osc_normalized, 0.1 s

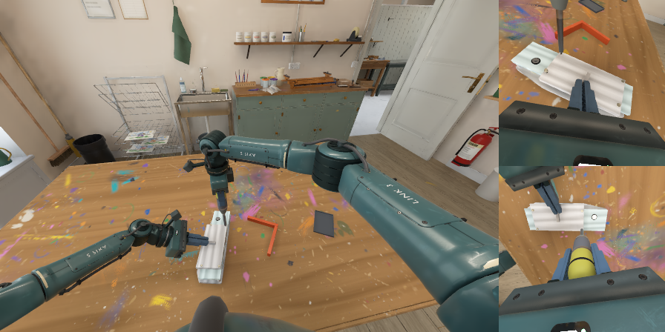R 536 2 962, 0 0 -100, 100 3 0, 34. L 477 80 818, 4 -83 -56, -100 -5 -1, 3. Base. Camera 113 -16 1403, 79 -14 -60, -18 -98 0

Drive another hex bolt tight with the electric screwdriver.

[-0.011, 0.002, 0.000, 0.000, 0.000, 0.000, 1.00, 0.000, 0.000, 0.000, 0.000, 0.000, 0.000, 0.89, 0.000, 0.000, 0.000]
